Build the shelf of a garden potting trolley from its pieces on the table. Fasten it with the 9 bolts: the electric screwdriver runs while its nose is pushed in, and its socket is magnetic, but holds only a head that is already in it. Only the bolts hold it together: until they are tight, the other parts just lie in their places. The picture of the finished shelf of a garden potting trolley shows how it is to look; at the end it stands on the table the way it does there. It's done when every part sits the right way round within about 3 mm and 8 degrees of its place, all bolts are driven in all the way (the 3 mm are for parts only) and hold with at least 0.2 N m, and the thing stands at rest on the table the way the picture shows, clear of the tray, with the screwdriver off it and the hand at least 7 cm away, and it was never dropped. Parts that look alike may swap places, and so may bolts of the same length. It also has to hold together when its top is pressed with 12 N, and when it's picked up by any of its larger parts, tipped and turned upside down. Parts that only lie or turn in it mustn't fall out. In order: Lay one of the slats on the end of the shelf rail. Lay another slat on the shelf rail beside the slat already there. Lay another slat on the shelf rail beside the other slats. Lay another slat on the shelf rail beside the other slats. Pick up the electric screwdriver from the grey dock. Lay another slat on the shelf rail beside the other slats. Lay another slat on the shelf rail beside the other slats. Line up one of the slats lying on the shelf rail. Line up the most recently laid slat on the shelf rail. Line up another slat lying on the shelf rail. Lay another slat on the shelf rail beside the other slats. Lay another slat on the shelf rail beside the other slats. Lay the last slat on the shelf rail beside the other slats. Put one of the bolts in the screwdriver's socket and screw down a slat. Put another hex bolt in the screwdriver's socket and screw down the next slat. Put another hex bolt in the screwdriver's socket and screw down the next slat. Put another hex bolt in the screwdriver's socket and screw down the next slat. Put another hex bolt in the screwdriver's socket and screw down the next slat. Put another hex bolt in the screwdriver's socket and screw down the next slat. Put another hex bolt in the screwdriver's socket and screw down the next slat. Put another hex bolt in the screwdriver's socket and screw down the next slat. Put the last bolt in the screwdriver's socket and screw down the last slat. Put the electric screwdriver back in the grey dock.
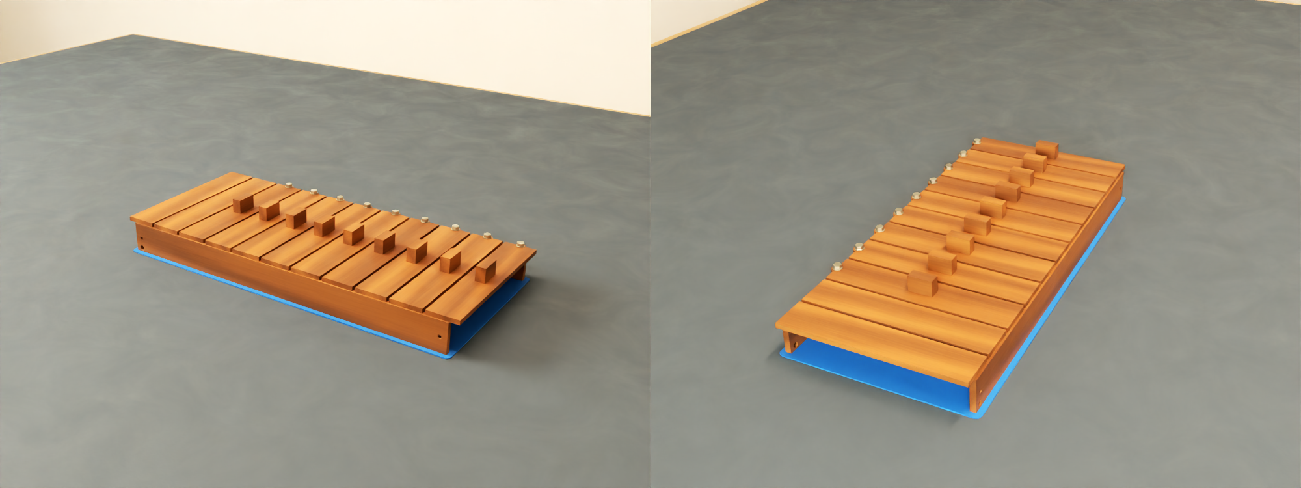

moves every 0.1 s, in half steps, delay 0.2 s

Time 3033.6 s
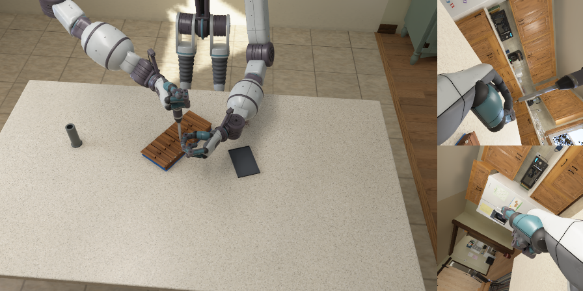C550 R481734497598498482482503402000t585617598i532544579m507542572e348702597 L462794498402482494495493600000t525450633i528436636m509446587e548798636

hold
Lm500500499
hold
hold
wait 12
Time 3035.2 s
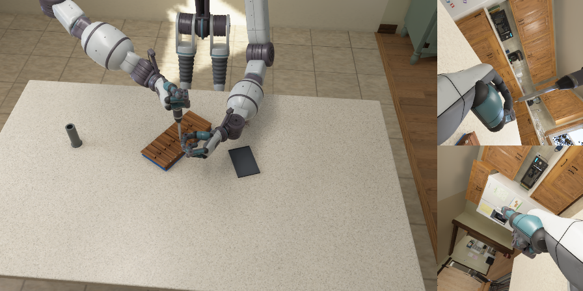C550 R481734497598498482482503402000t585617598i532544579m507542572e348702597 L462794498402482494495493600000t525450633i528436636m509446586e548798636

hold
hold
hold
hold
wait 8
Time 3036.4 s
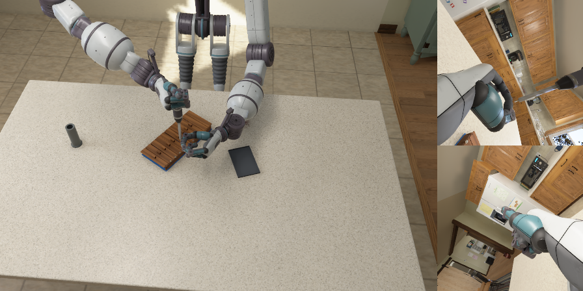C550 R481734497598498482482503402000t585617598i532544579m507542572e348702597 L462794498402482494495493600000t525450633i528436636m509446586e548798636

hold
hold
hold
hold
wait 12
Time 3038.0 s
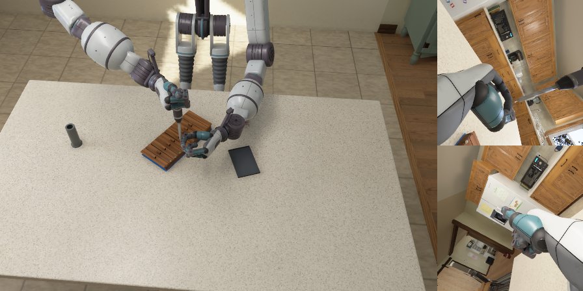C550 R481734497598498482482503402000t585617598i532544579m507542572e348702597 L462794498402482494495493600000t525450633i528436636m509446586e548798636

hold
hold
hold
hold
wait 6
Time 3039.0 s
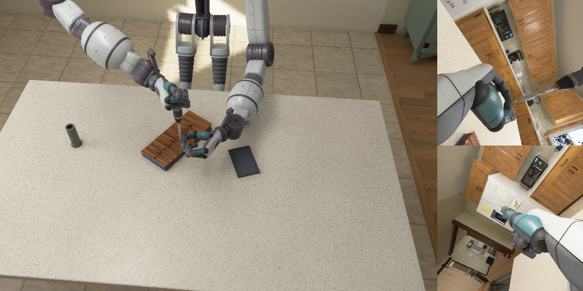C550 R481734497598498482482503402000t585617598i532544579m507542572e348702597 L462794498402482494495493600000t525450633i528436636m509446586e548798636

hold
hold
hold
hold
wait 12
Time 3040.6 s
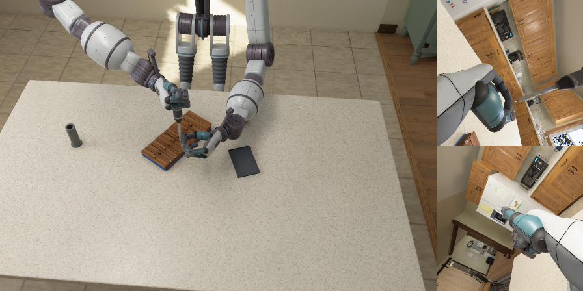C550 R481734497598498482482503402000t585617598i532544579m507542572e348702597 L462794498402482494495493600000t525450633i528436636m509446586e548798636

hold
hold
hold
hold
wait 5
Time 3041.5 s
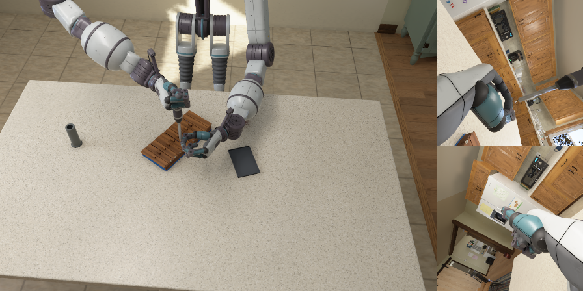C550 R481734497598498482482503402000t585617598i532544579m507542572e348702597 L462794498402482494495493600000t525450633i528436636m509446586e548798636

hold
hold
hold
hold
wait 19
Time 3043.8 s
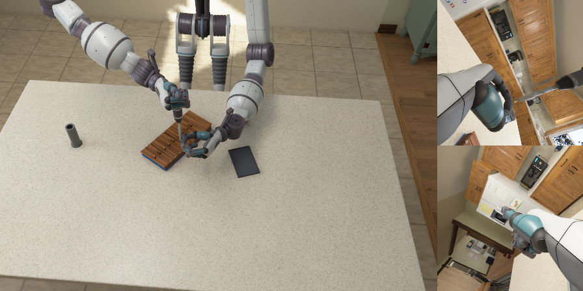C550 R481734497598498482482503402000t585617598i532544579m507542572e348702597 L462794498402482494495493600000t525450633i528436636m509446586e548798636

hold
hold
hold
hold
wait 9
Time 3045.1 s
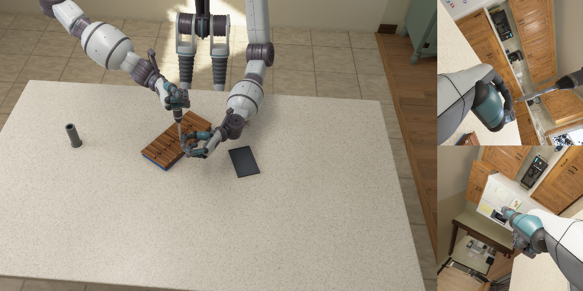C550 R481734497598498482482503402000t585617598i532544579m507542572e348702597 L462794498402482494495493600000t525450633i528436636m509446586e548798636

hold
hold
hold
hold
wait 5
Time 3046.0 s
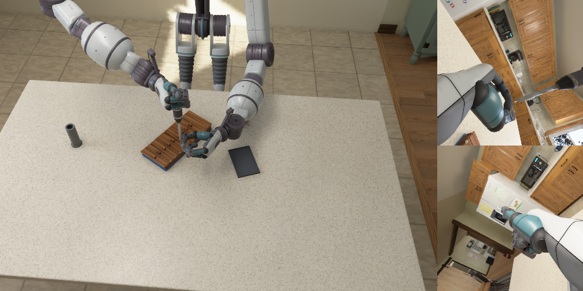C550 R481734497598498482482503402000t585617598i532544579m507542572e348702597 L462794498402482494495493600000t525450633i528436636m509446586e548798636

hold
hold
hold
hold
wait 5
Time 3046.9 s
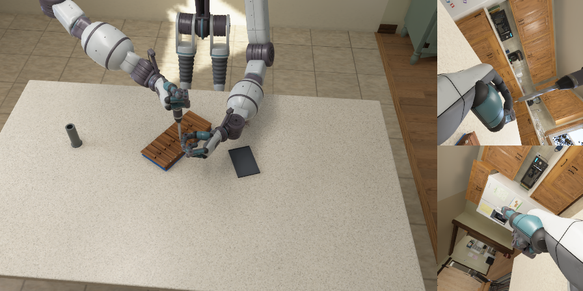C550 R481734497598498482482503402000t585617598i532544579m507542572e348702597 L462794498402482494495493600000t525450633i528436636m509446586e548798636

hold
Lt500501500i500499499m500500501
Lt500504500i499495500m500500504
Lt500507501i499492500m499500506
Li499492500m499500505
hold
Lt500502500
hold
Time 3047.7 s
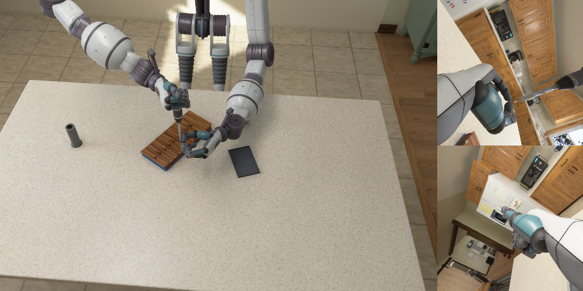C550 R481734497598498482482503402000t585617598i532544579m507542572e348702597 L462794498402482494495493600000t524455633i527428635m508446592e548798636

hold
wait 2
R494494499
R486490499
R470490499
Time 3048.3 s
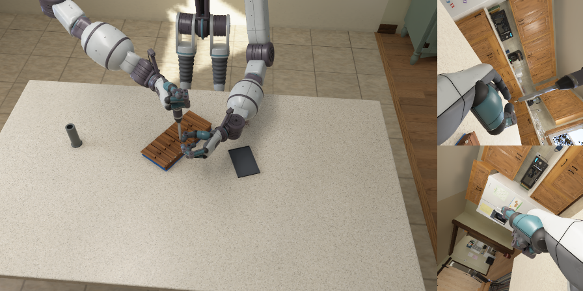C550 R481734497598498482482503402000t585617598i532544579m507542572e348702597 L462794498402482494495493600001t524457633i527426635m508446592e548798636

R454496498
R448516502500494502500e471528533
R454538506500490502500e476538530
R465558509500486502500e489530517
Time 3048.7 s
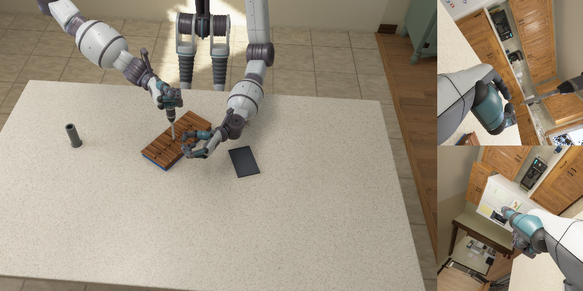C550 R474733496598498482482503402000t585617598i532544579m507542572e344703601 L462794498402482494495493600001t524457633i527426635m508446592e548798636

R477562510500484500500
R485568511502482500500
R487578513502478502500e524478470
R485586515500476502500
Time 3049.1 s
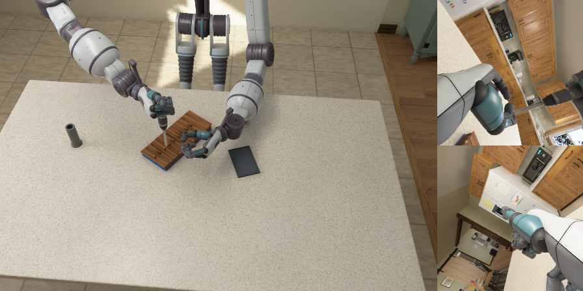C550 R467746499600498493493503400000t585617598i532544579m507542572e341709605 L461794498402482494495493600001t524457633i527426635m508446592e548798636

R485586515500478502500e537494465
R487578513500482502500
R493558507500488502500
R498548504
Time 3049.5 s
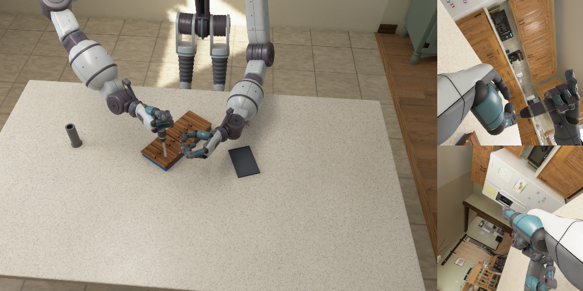C550 R464764503600498509509503400000t585617598i532544579m507542572e347707599 L462795498402482494495493600001t524457633i527426635m508446592e548798636

R500534502500498502500
R500522502
R500510500
hold
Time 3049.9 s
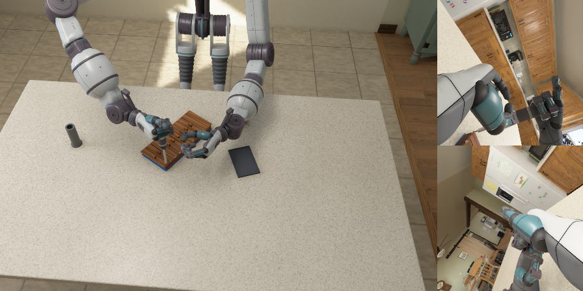C550 R463774504599498513513504401000t585617598i532544579m507542572e352711596 L462794498402482494495493600001t524457633i527426635m508446592e548798636

hold
hold
hold
hold
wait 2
